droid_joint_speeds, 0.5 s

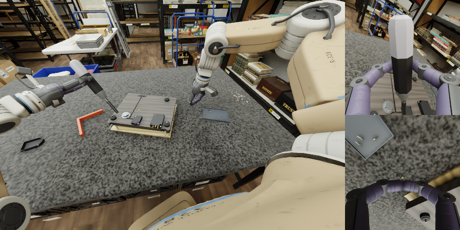R joints 125 46 -124 97 -71 13 38, 456 -371 851, 15 0 -99, -18 98 -3, 0, tips 0 -7 130, 0 6 130. L joints 54 1 5 81 -72 -26 160, 600 43 1025, 56 -83 -10, -67 -51 54, 25, tips 0 21 145, 0 -21 146. Torso joints 374. Base. Head -29 46. Camera 107 -41 1244, 61 -34 -72, -49 -87 0

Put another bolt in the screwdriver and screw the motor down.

[0.07, -0.22, 0.07, 0.20, 0.14, -0.15, -0.94, 1.00, 0.000, 0.000, 0.000, 0.000, 0.000, 0.000, 0.03, 0.07, 0.18, -0.39, 0.00, 0.26, 0.07, 0.92, 0.000, 0.000, 0.000, 0.000, 0.000, 0.000, 0.001, 0.000, 0.000, 0.000, 0.00, 0.00]
